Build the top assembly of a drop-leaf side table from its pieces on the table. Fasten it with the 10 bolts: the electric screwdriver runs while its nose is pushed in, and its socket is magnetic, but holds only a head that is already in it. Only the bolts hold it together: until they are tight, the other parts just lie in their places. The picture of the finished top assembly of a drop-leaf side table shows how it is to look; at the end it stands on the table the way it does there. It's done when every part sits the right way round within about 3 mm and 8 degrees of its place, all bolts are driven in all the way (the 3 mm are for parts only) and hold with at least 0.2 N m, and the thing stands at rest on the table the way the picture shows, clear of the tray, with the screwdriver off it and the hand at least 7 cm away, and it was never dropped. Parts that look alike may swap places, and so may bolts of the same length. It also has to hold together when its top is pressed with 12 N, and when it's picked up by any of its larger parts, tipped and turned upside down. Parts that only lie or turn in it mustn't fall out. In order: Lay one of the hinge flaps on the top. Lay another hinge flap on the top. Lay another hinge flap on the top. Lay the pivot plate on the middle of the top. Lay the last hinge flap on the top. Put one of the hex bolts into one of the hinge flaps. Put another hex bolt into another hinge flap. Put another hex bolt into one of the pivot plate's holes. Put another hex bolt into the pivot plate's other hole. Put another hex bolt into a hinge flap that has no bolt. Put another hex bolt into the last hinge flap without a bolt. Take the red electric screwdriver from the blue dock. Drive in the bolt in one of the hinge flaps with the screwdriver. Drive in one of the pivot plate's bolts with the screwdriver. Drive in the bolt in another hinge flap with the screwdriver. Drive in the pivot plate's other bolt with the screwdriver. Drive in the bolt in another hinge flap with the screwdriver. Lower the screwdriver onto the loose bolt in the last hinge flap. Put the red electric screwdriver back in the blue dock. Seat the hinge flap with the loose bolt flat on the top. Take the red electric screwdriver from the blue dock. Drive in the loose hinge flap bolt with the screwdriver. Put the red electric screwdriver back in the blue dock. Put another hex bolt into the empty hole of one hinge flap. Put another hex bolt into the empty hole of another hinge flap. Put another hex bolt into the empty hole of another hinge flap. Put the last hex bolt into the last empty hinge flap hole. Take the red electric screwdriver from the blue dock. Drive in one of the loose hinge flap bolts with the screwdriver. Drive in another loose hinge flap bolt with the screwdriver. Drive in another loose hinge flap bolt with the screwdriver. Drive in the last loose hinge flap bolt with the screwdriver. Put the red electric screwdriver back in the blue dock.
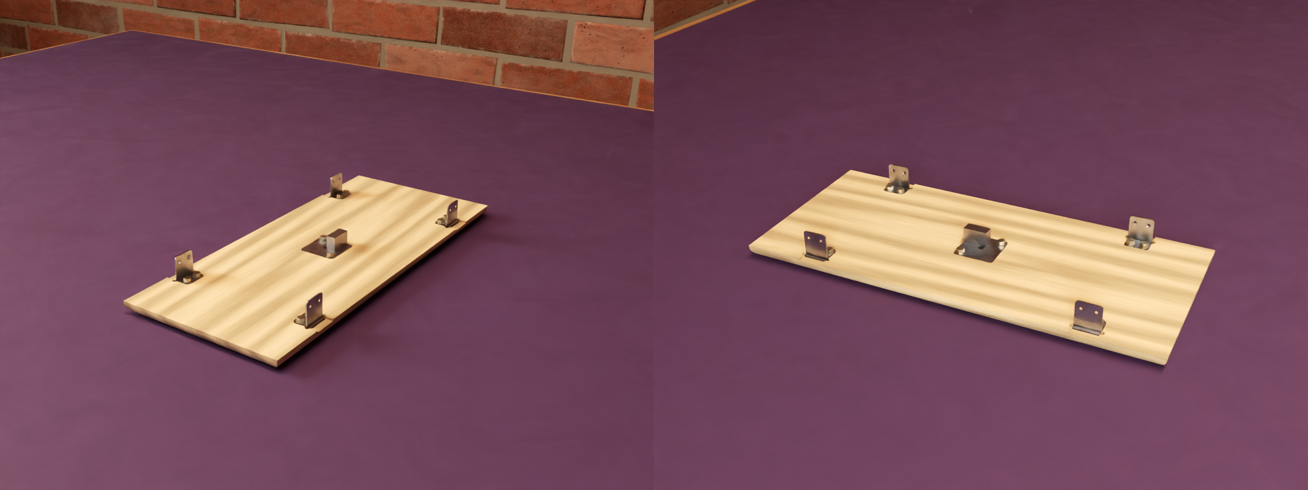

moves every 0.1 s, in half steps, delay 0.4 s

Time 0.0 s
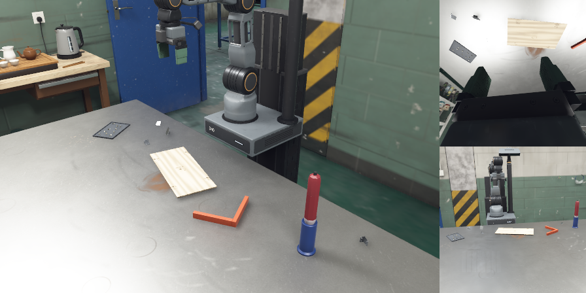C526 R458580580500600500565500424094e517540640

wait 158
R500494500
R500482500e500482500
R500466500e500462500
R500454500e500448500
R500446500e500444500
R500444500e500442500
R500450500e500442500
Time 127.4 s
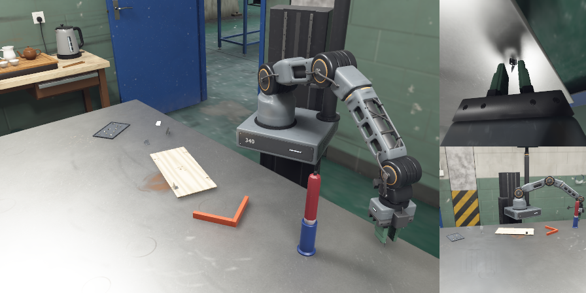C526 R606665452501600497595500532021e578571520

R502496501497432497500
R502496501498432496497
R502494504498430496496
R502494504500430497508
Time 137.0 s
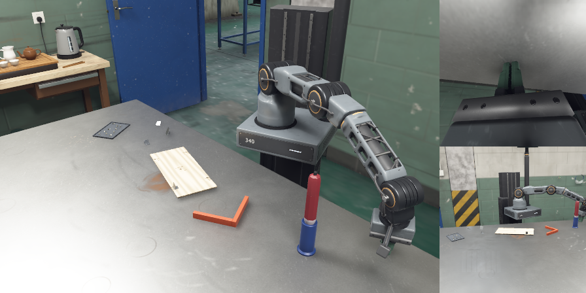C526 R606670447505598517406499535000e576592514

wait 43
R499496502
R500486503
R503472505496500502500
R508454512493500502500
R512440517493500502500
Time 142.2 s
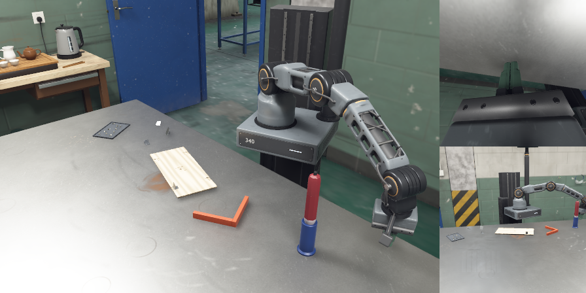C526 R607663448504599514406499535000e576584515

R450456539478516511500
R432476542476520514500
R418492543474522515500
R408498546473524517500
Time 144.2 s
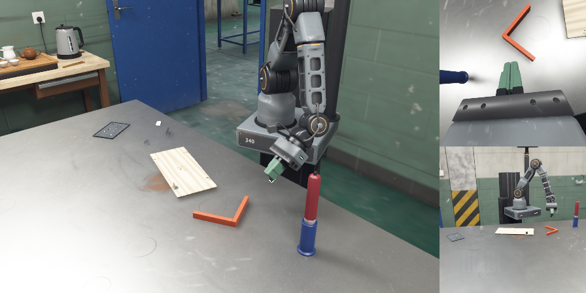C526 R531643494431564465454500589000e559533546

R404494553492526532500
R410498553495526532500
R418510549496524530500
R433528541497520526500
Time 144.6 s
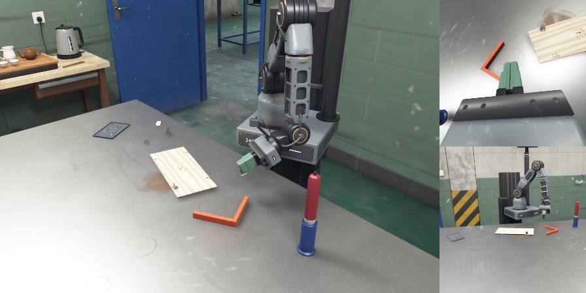C526 R508642507412541477474500597000e551539537

R458546525499512517500
R481556510500506510500
R495558503
R499550502
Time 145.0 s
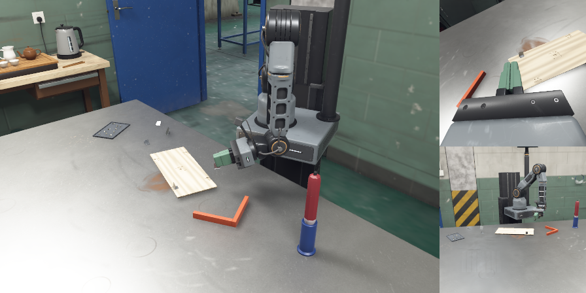C526 R490644517403522491491500600000e540549528

R500534500
R498520499
hold
R500502500
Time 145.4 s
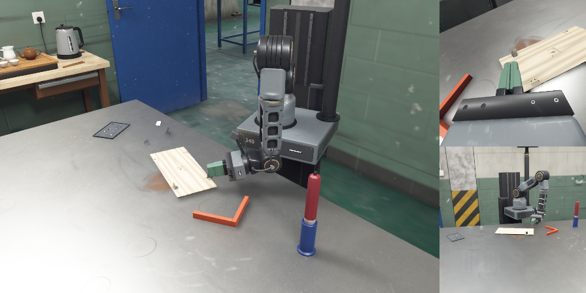C526 R488656519402518493493500600000e537563519

hold
hold
hold
hold
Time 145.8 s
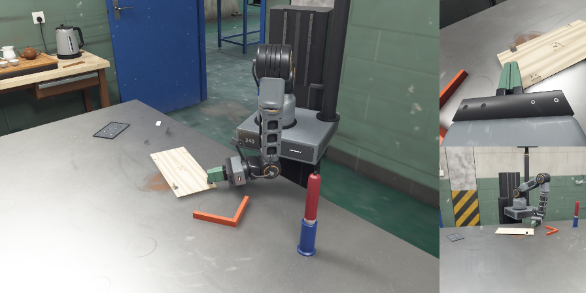C526 R488658519402518493493500600000e536566518

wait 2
R500502500
R500504500
R499506502
R499508502
R498510499
R498510499
R500508500
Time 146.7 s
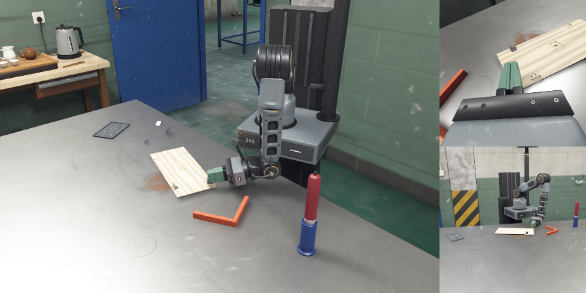C526 R488659519402518493493500600000e536566518

R500500500
hold
hold
hold
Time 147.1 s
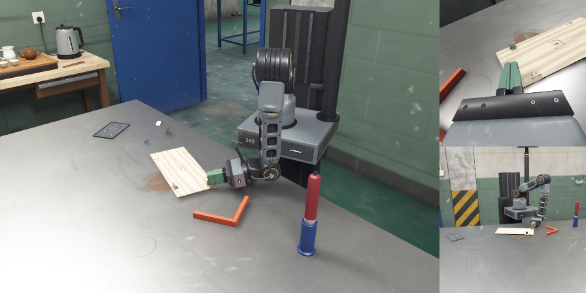C526 R488660519402517493493500600000e536568517

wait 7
R499500502500500500514
hold
hold
hold
hold
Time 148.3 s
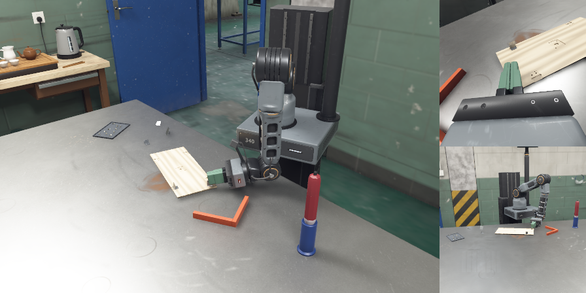C526 R488660519402518493493500600000e536568517

hold
hold
hold
hold
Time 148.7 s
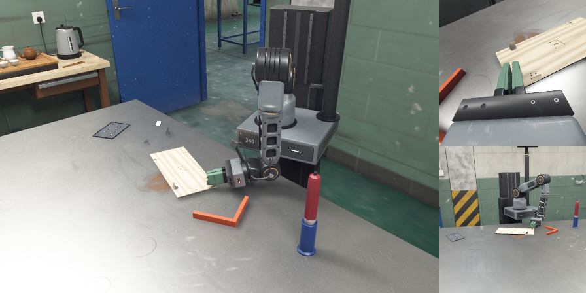C526 R488660519402518493493500600013e536568517

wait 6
R500498500
R500492500
R500484500500500497500
R495480493500500482500
R490480490499500463500
R489488485499500448500
R491496482501498436500
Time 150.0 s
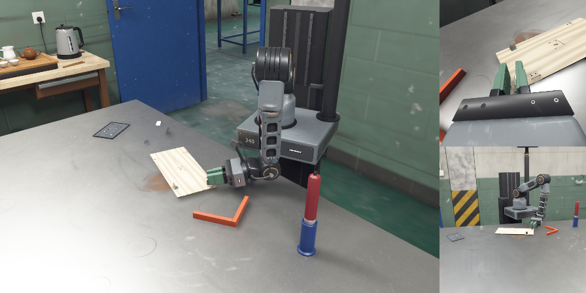C526 R488660519402518493493500600014e536567517

R493502484501498433500
R494504485499498435500
R499504486498496436500
R503502490498496439500
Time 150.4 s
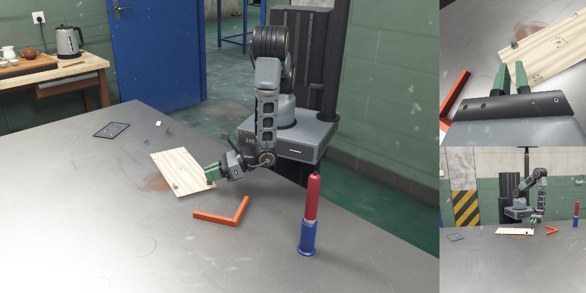C526 R486656516412546493494502600014e532547531

R505502497498496449500
R506500499499496460500
R507500504499496470500
R507500504498498477500
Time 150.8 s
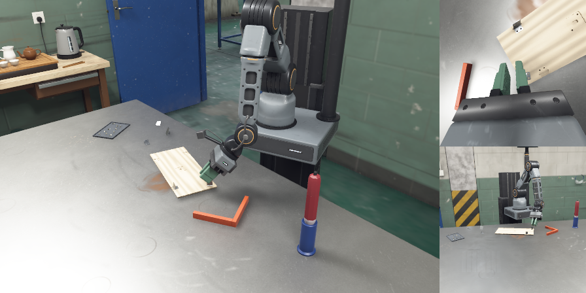C526 R485657513443582492493505600014e527537546

R508502506498498483500
R508502506499498486500
R509500508499498486500
R509500508500498487500
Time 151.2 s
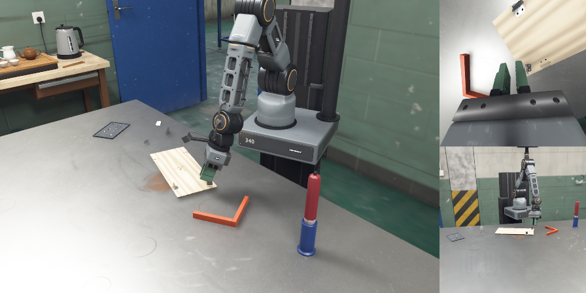C526 R486657513467594490493509599014e524535551

R511500512500498487500
R511498515499498486500
R513498519498498483500
R518502520498498483500
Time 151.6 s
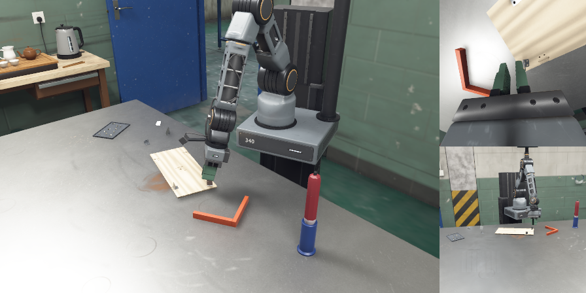C526 R488657515478597488493511599014e523534553

R520502519497498482500
R518500520497496482500
R514500517497496485500
R511500512498498490500
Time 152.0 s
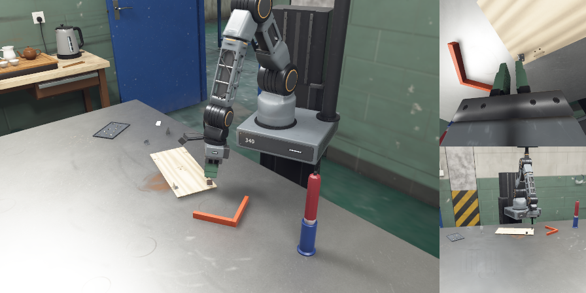C526 R491657518489599487493512599014e522533556

R506500505
hold
hold
hold
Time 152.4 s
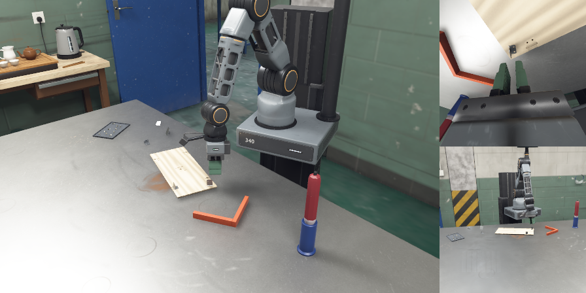C526 R494657522500599485493515599014e521532558

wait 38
R495506496
R491512492
R486522489
R485532487
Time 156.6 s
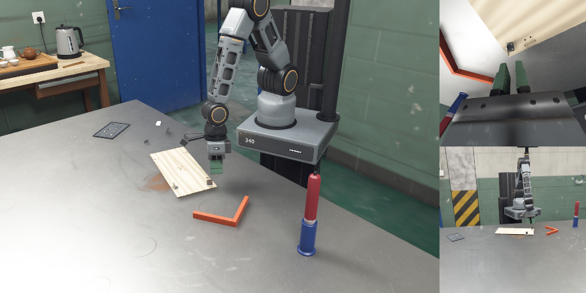C526 R495657522501599485493515599014e521532558

R488530490
R494520495
R498512499
R500508500
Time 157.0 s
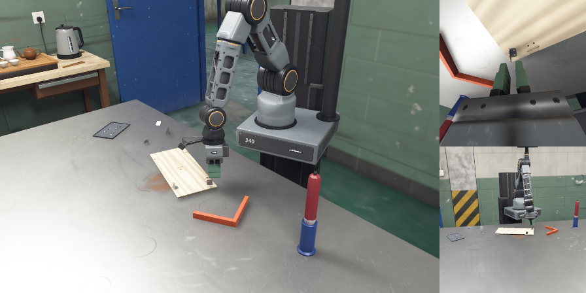C526 R492662520501599485493515599014e517536554

hold
R500500500
R500500500500500500486
hold
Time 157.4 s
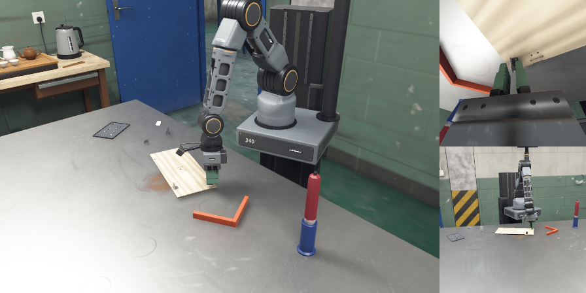C526 R491665519501599485493515599014e515538552

hold
hold
hold
hold
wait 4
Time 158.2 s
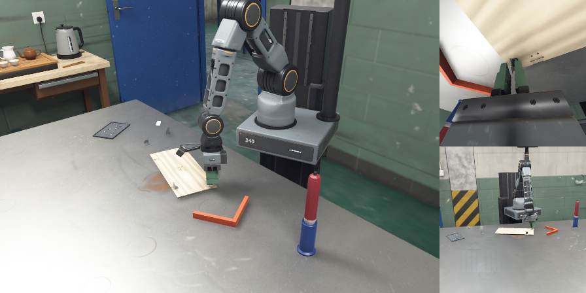C526 R491665519501599485493515599007e515538552

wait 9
R500494500
R499486502500502500500
R484482516498512499500
R465482533500528497500
R443484547498542496500
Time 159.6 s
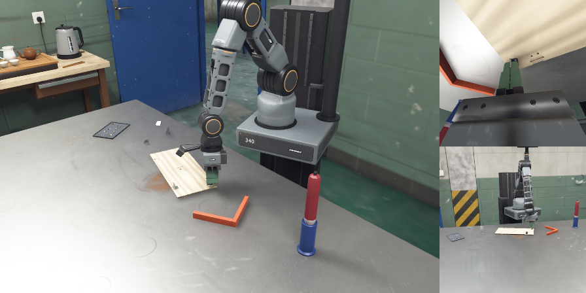C526 R491665519501599485493515599000e515538552

R430488551498550496500
R424492554498554496500
R423496559498554496500
R425496560498554496500
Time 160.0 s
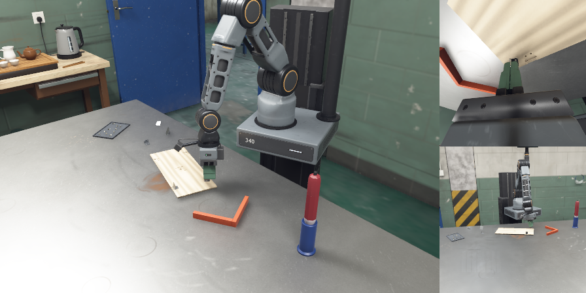C526 R488662523501599484503516599000e515536556

R429496558497554497500
R428492560497554497500
R426486561497554497500
R429488558496550499500
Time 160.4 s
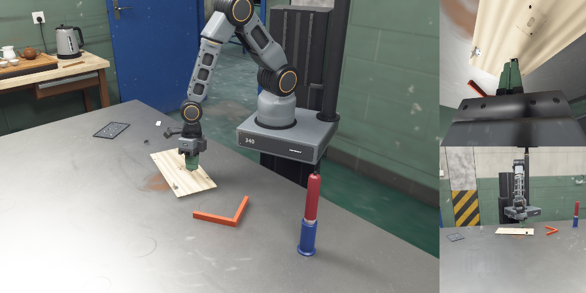C526 R470660536497598483545517588000e507537566

R435492553497546500500
R451498540498534499500
R467500525500522500500
R483502512500512500500
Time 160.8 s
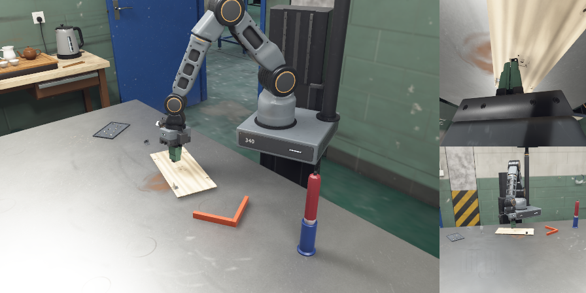C526 R454658549492598482577518562000e502538573

R495500503
hold
hold
hold
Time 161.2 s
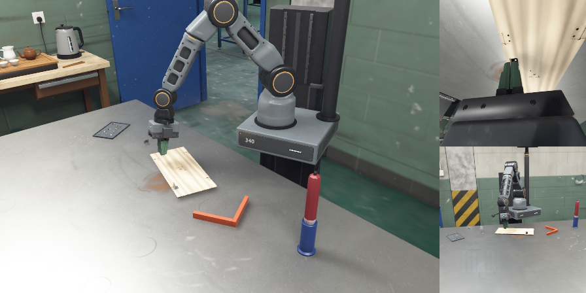C526 R445657557489598483588518544000e500540576

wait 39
R496502502
R492506504
R484514510
R477522515
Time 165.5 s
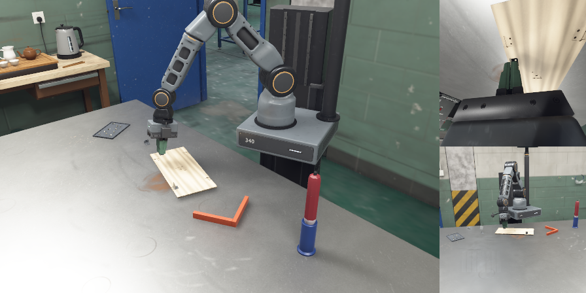C526 R444657557489598483589518542000e500540576

R483528512
R491528505
R496520502500500503500
R497512500
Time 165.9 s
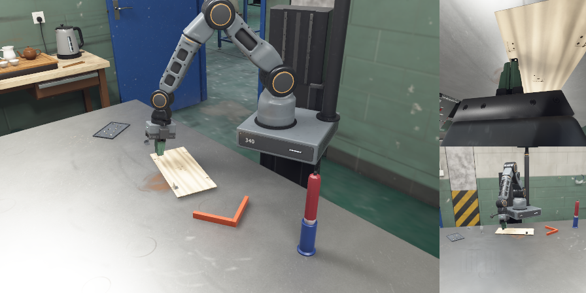C526 R441660559489598483589518542000e496543577

R500506500
R500504500
hold
hold
